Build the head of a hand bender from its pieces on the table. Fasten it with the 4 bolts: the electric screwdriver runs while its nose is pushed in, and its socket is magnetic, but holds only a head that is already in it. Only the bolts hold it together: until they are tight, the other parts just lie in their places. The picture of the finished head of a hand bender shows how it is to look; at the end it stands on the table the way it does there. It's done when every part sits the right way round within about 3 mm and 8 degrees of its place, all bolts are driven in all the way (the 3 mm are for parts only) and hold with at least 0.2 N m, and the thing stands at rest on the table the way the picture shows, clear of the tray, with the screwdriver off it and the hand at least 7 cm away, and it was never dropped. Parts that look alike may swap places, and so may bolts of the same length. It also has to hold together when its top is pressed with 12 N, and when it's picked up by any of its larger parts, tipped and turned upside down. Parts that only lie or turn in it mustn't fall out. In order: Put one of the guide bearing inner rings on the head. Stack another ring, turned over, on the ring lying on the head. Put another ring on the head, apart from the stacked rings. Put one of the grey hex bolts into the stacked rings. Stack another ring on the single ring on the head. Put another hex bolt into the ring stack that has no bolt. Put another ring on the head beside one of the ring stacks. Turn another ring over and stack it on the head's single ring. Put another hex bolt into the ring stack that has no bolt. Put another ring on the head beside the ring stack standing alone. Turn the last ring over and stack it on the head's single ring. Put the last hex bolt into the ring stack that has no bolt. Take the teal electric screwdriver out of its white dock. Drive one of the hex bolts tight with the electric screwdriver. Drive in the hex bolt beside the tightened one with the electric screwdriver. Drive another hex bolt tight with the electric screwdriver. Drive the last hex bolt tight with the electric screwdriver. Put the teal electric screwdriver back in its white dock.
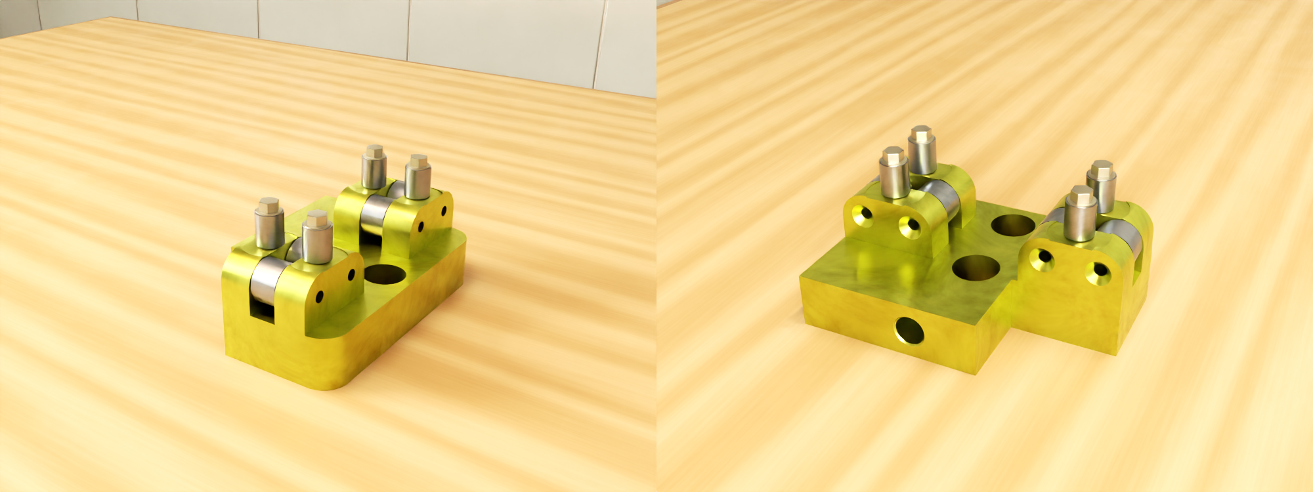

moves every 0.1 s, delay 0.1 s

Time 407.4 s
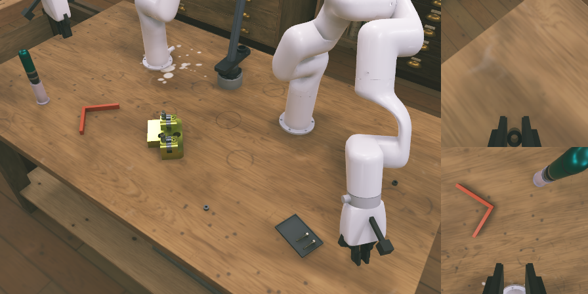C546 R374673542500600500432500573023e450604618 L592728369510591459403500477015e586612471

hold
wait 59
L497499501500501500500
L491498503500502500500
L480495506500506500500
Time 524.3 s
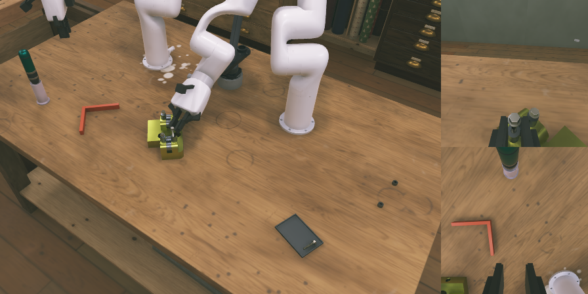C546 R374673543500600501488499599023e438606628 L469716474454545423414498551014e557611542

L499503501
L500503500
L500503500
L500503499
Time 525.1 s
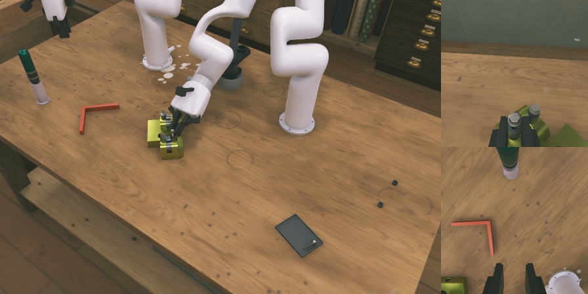C546 R374673543500600501488499599023e438606628 L468719473454545423414498551014e554613544

L500503500
L500502500
L500501500500500500514
L501501500500500500507
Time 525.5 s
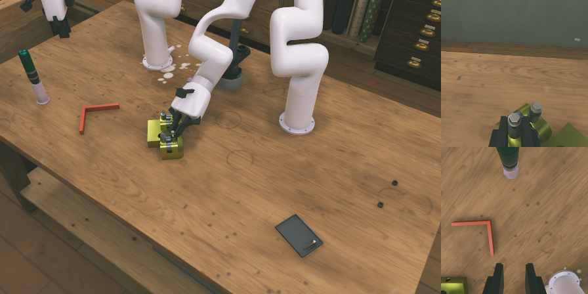C546 R374673543500600501488499599023e438606628 L469720473454545423414498551014e553613544

L501501500
hold
hold
hold
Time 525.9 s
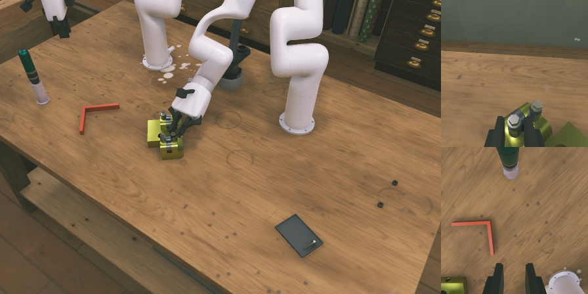C546 R374673543500600501488499599023e438606628 L469720473454545423414498551021e553614545

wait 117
L500499500
L500494501
L501487502
L505478500
L510470497501499499509e535488489
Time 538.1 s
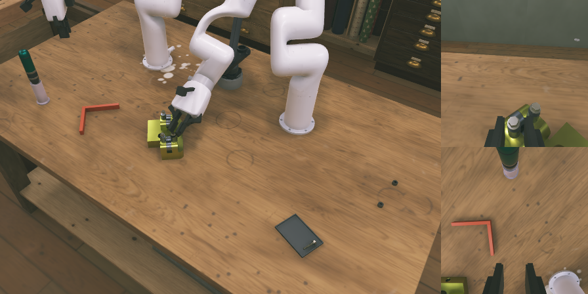C546 R374673543500600501488499599023e438606628 L469718474454545423414498551021e556612543

L519471487502498498500
L525473477502497498500
L533477468503496498500
L534477468504496498500e527512520
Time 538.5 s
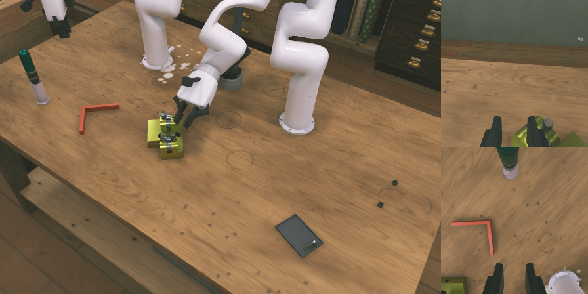C546 R374673543500600501488499599023e438606628 L477706469457548423413499549030e571609542

L537480466504496498500
L535481466504496499500
L537483466504496498500
L536481466504496498500
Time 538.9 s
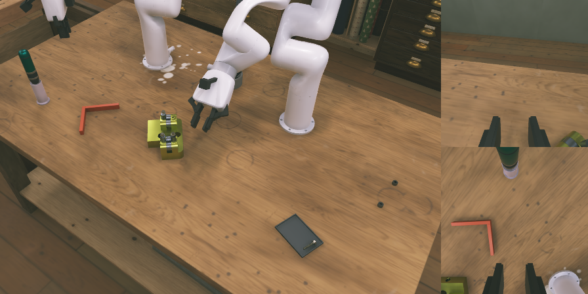C546 R374673543500600501488499599023e438606628 L491698455462553424410498544030e581614549

L537481465504496498500
L537481465504496498500
L538483465504496498500
L538484467504496498500
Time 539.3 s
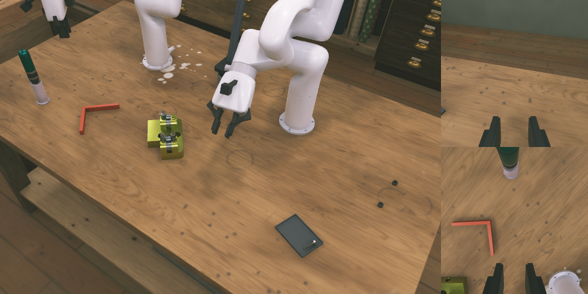C546 R374673543500600501488499599023e438606628 L507690441468559426408498539030e589615548

L540487469504496498500
L543489471505495498500
L547492473505495498500
L547493476505495498500
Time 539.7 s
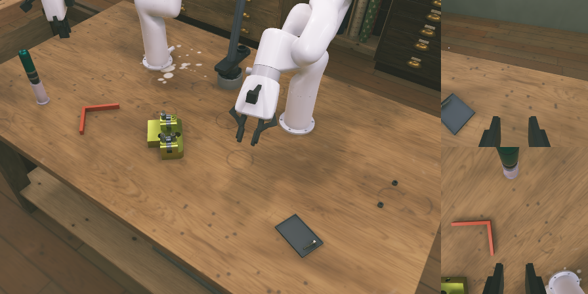C546 R374673543500600501488499599023e438606628 L524684428474565429406498533030e601616543

L550497479505495498500
L550498482505495498500e518516506
L551502486505495498500
L550506490505495498500
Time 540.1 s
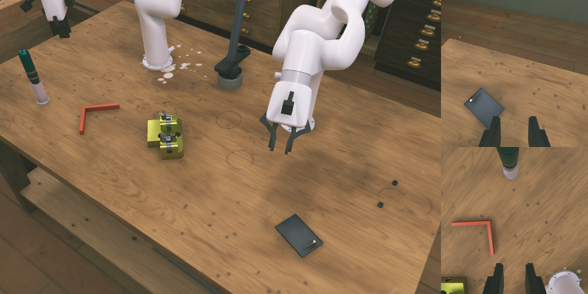C546 R374673543500600501488499599023e438606628 L544683419480571433404498527030e610622545

L552510495505495498500
L552511499505495498500
L551514503505495498500
L551518507505495498500e497514517
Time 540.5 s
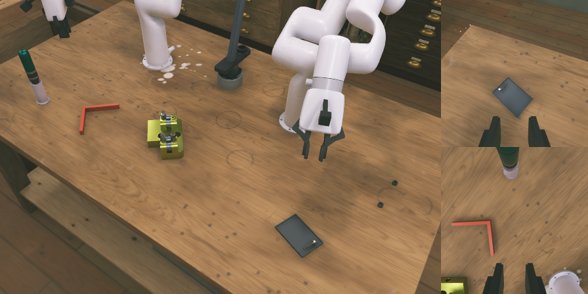C546 R374673543500600501488499599023e438606628 L566687417486576437402499521030e612628550

L549521511505495499500
L547521514505496499500
L548522516505496499500
L548523516505496498500
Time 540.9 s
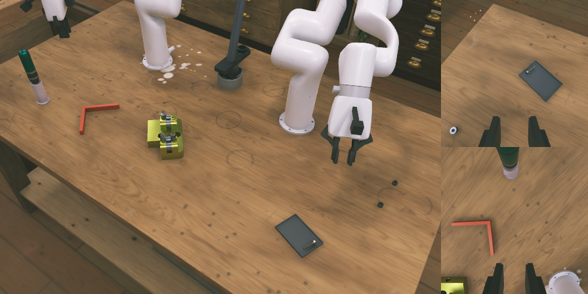C546 R374673543500600501488499599023e438606628 L587695421490581442401499515030e609635558

L547523515505496499500e490504510
L547523515505496499500
L548523516504496499500
L545524516504496499500
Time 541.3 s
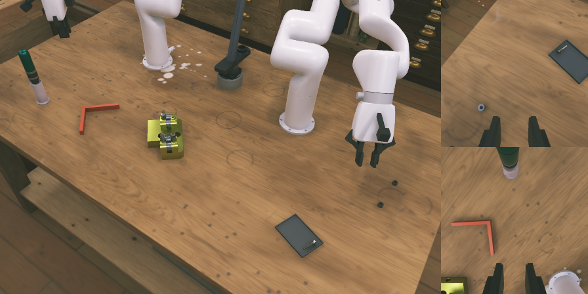C546 R374673543500600501488499599023e438606628 L607705428494585447400499509030e605637562

L545524515505496499500e501496496
L545524515505496499500
L543522515505496499500
L543522515505496499500
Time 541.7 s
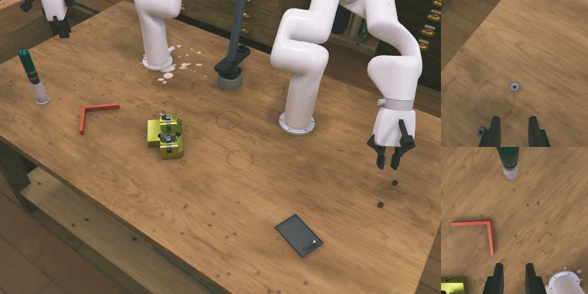C546 R374673543500600501488499599023e438606628 L626715435498588452400499504030e605635561

L534523511503497499500e512499491
L522524507502498500500
L510520503
L504513500
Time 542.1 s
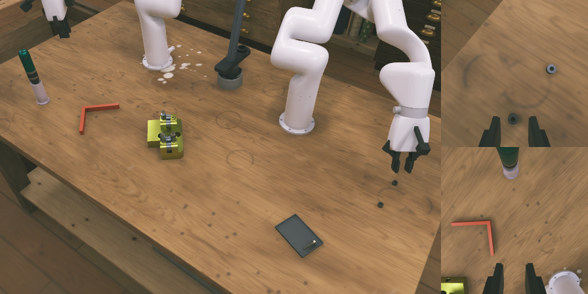C546 R374673543500600501488499599023e438606628 L640725440500590457400499500030e610635558

L499507499
L500502500
hold
hold
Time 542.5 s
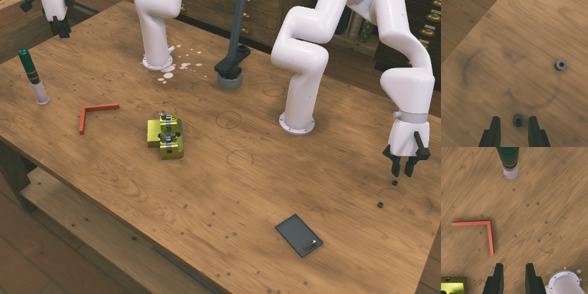C546 R374673543500600501488499599023e438606628 L641729440500590457400500499030e612635556

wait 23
L499503498
L499507497
L498512496
L498515496
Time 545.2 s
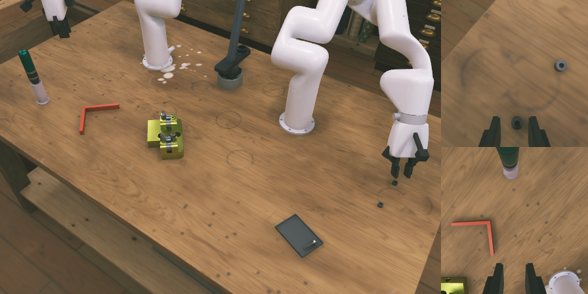C546 R374673543500600501488499599023e438606628 L640730439500590457400500500030e613634555

L497514496
L499512498
L500509499
L499507499
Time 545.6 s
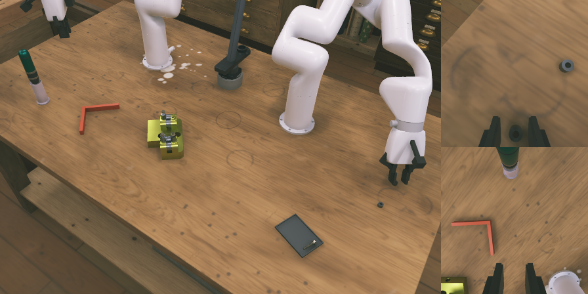C546 R374673543500600501488499599023e438606628 L640735438500590457400500499030e617635551

hold
L500501500
hold
L500500500500500500478
L500500500
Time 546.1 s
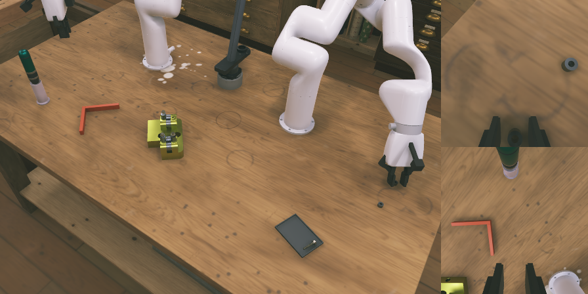C546 R374673543500600501488499599023e438606628 L640737438500590457400500500030e619635550

hold
hold
hold
hold
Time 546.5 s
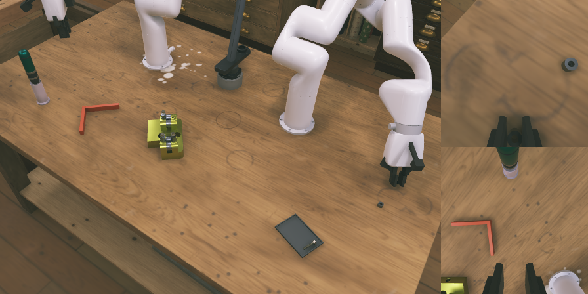C546 R374673543500600501488499599023e438606628 L640737438500590457400500500016e619635550

hold
hold
L500497500
L500492500
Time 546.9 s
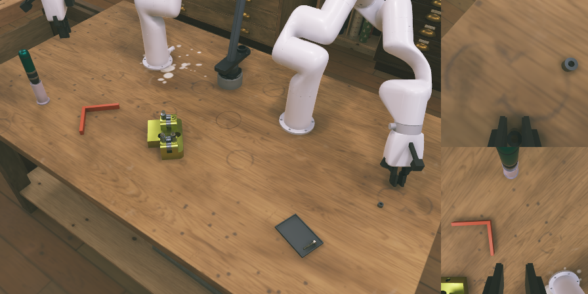C546 R374673543500600501488499599023e438606628 L640737438500590457400500500015e619635550

L499486500
L499481500
L499481501
L500486500
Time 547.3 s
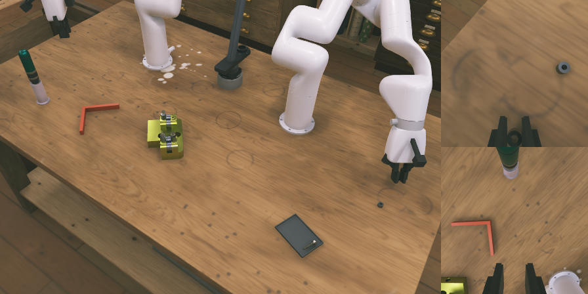C546 R374673543500600501488499599023e438606628 L639732438500590457400500499015e615633552

L500491500
hold
hold
hold
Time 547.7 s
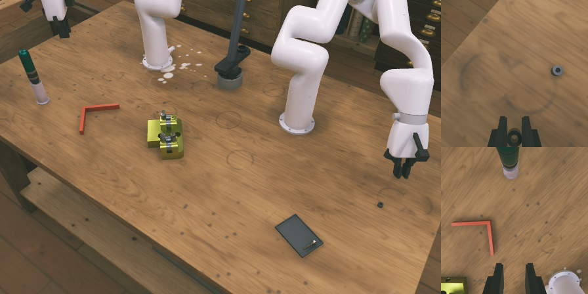C546 R374673543500600501488499599023e438606628 L639728438500590457400500500015e612633554

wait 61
L499499500
L494497499500501500500
L487494497500502500500e497501503
L476487495500505500500
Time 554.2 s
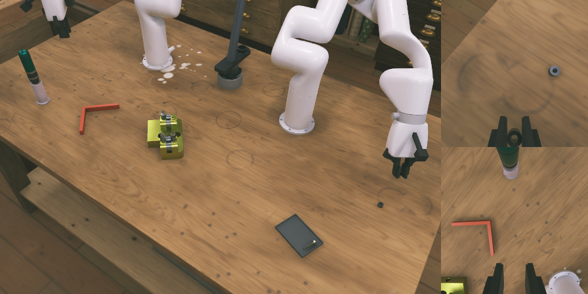C546 R374673543500600501488499599023e438606628 L638727438500590457400500500015e612633554

L467481493500507500500
L457477491500509500500
L453475490500509500500e494504508
L454474491501509500500
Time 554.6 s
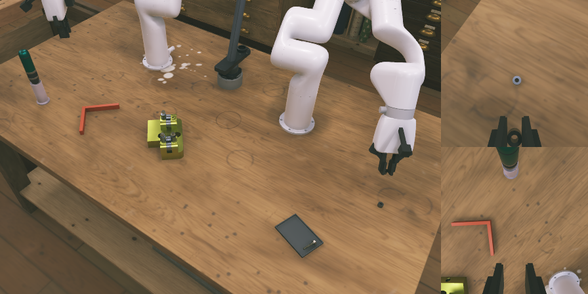C546 R374673543500600501488499599023e438606628 L623719434496590457401500511015e609633557

L453474492501510500500
L452475492500510500500
L451476492500510501500e511510500
L452476492500510501500
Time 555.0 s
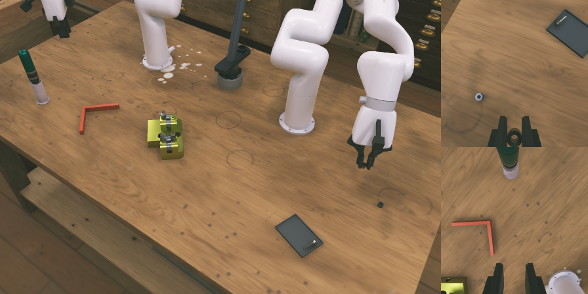C546 R374673543500600501488499599023e438606628 L603708431491591459403501524015e608635559

L450475492500510501500
L451476491500510500500
L452477491500510500500
L451477492500510501500e520493473
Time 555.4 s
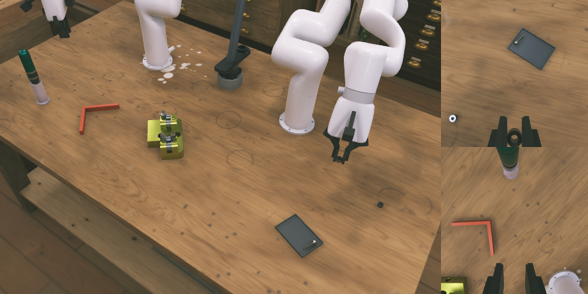C546 R374673543500600501488499599023e438606628 L583698427485591460407501538015e615636555

L449477494500510501500
L449478497500510501500
L448479500500511500500
L449484505500512500500
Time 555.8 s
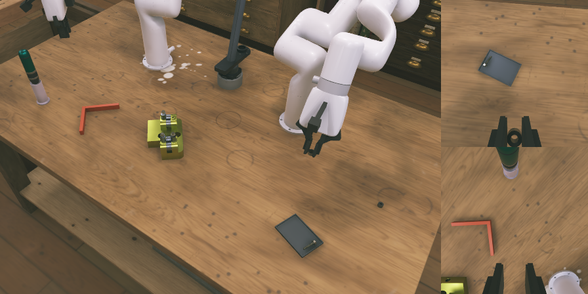C546 R374673543500600501488499599023e438606628 L561689425479591463414500551015e621632544

L449487509500512501500e508491471
L448490512500512501500
L450493513500512501500
L449497518500513500500
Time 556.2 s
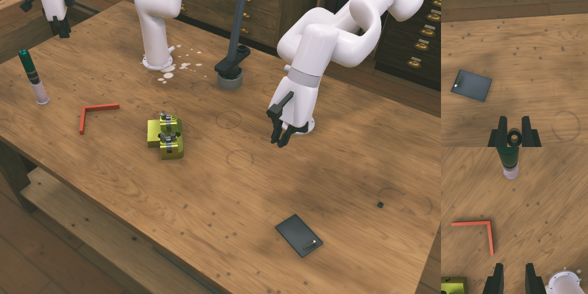C546 R374673543500600501488499599023e438606628 L539684429473591468424500565015e624627532

L452499521500513501500e498489473
L454503525500512500500
L456505528500511501500
L456509533500512500500e493490477
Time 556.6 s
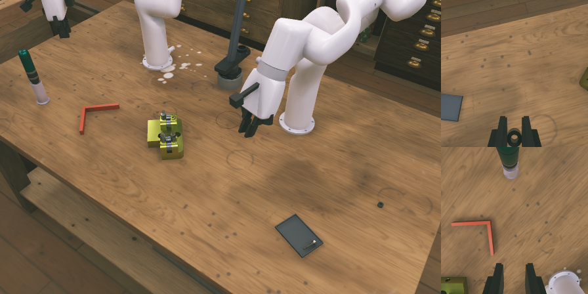C546 R374673543500600501488499599023e438606628 L519684438468591473437500577015e623622521

L461511532500511501500
L462514536500511501500
L464516539500511501500
L467515539500510501500
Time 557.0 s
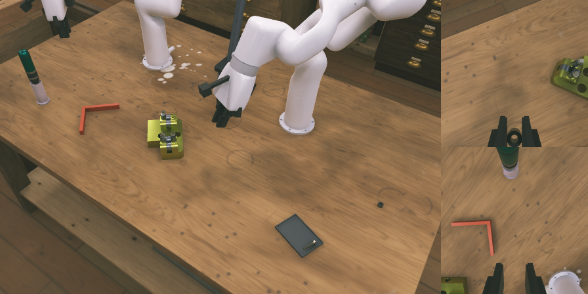C546 R374673543500600501488499599023e438606628 L502689453463591479450500587015e618617512

L468516539500510500500
L467517540500510500500e474485482
L466518540500510501500
L466517537501510501500
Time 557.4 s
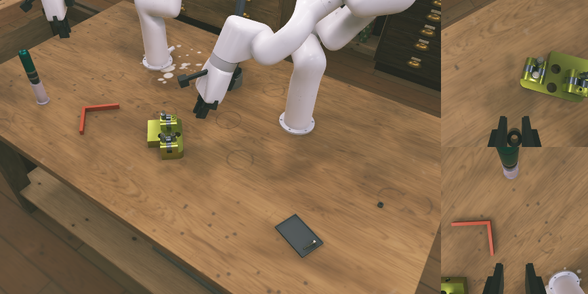C546 R374673543500600501488499599023e438606628 L487696469461591484463501593015e609611505

L467518538501510501500
L467517538500510501500
L467518538500511501500
L468519533500510501500
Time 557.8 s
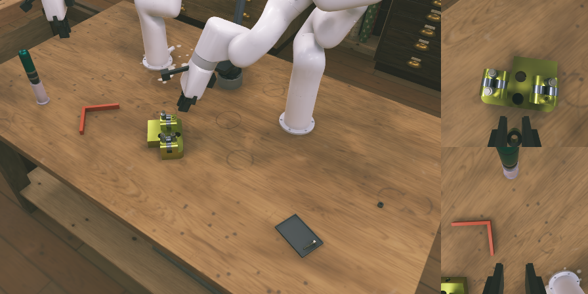C546 R374673543500600501488499599023e438606628 L473703486459591490478500597015e591604501

L472522528500508501500
L481525520500505501500
L490527511500503501500
L497524504
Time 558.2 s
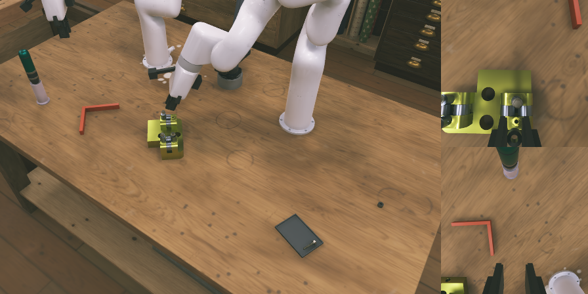C546 R374673543500600501488499599023e438606628 L463713497458591495488500599015e572601503

L499516500
L500507498
hold
hold
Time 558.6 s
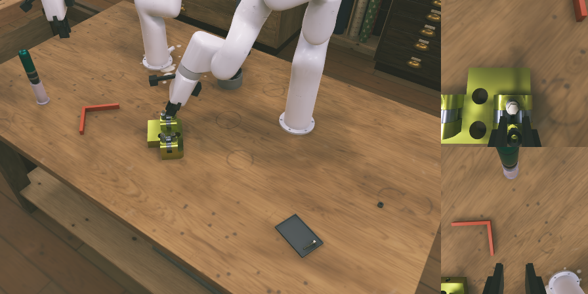C546 R374673543500600501488499599023e438606628 L463719497458590495489500599015e564602505

hold
hold
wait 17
L500502500
L499505499
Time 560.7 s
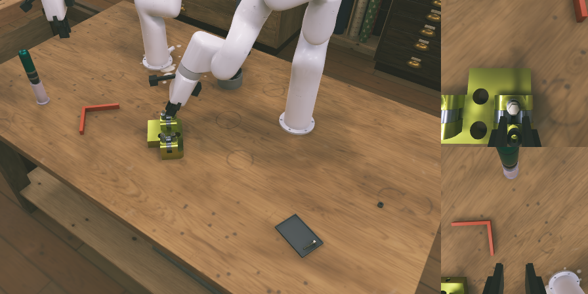C546 R374673543500600501488499599023e438606628 L463719497458590495488500599015e564602505

L499506499
L500505500
L500505500
L500505500
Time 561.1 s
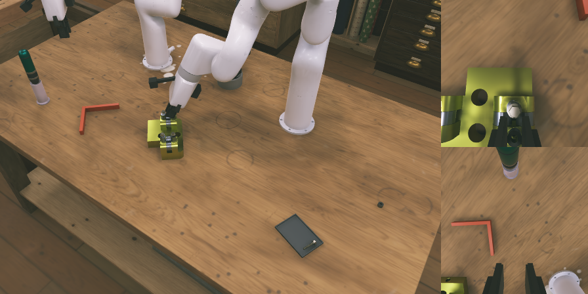C546 R374673543500600501488499599023e438606628 L462721497458590495488500599015e562602506

L500504500
hold
hold
hold
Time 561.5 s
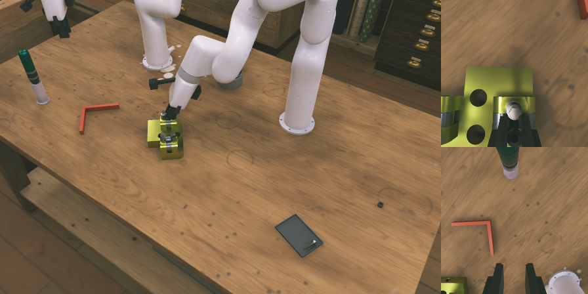C546 R374673543500600501488499599023e438606628 L462722497457590495488500599015e560602506

hold
hold
hold
hold
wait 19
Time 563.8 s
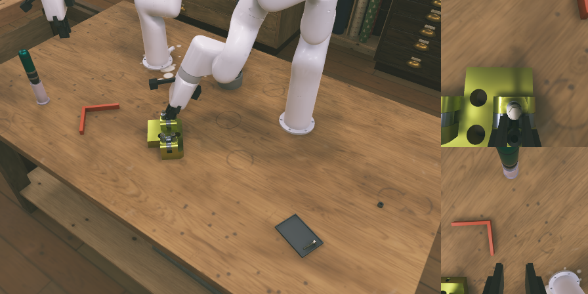C546 R374673543500600501488499599023e438606628 L462722497457590495488500599015e560602506

hold
hold
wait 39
L500501500500500500514
L500501500500500500508
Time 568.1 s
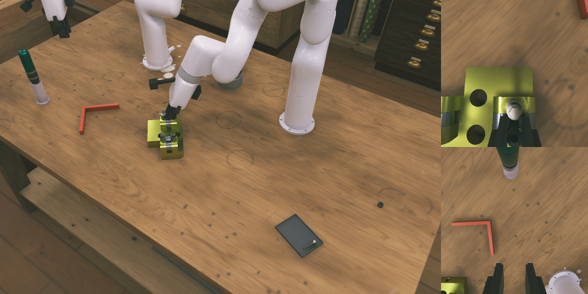C546 R374673543500600501488499599023e438606628 L462722497457590495488500599015e560602506

hold
hold
L500496500
L500490500
